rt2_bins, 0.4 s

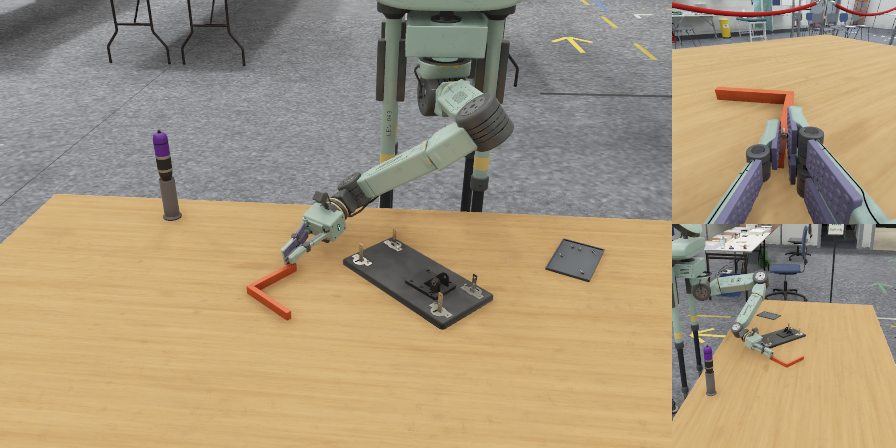R 686 -333 41, 82 -52 -26, -54 -84 0, 6. Base. Camera 1840 -105 788, -86 -10 -50, -10 99 -1

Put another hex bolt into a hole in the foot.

0 129 140 153 142 152 129 255 128 128 128
